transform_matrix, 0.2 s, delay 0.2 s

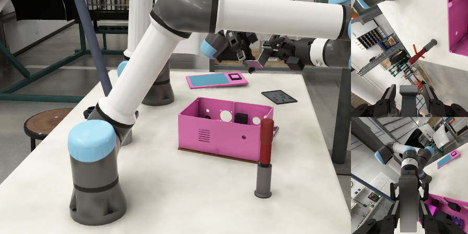R 507 -78 354, -74 66 -14, 52 43 -74, 36. L 432 -59 312, 22 -91 -36, 52 42 -74, 52. Camera 427 -1422 690, -14 91 -38, 99 15 -2
right matrix: 0.425 0.523 -0.738 0.507 0.618 0.428 0.659 -0.078 0.661 -0.737 -0.142 0.354; gripper: 0.036
left matrix: -0.823 0.524 0.221 0.432 0.023 0.420 -0.907 -0.059 -0.568 -0.741 -0.358 0.312; gripper: 0.052

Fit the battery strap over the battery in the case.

right matrix: 0.425 0.523 -0.738 0.508 0.618 0.429 0.659 -0.078 0.661 -0.737 -0.141 0.354; gripper: 0.023
left matrix: -0.834 0.501 0.231 0.424 0.007 0.428 -0.904 -0.022 -0.552 -0.752 -0.361 0.324
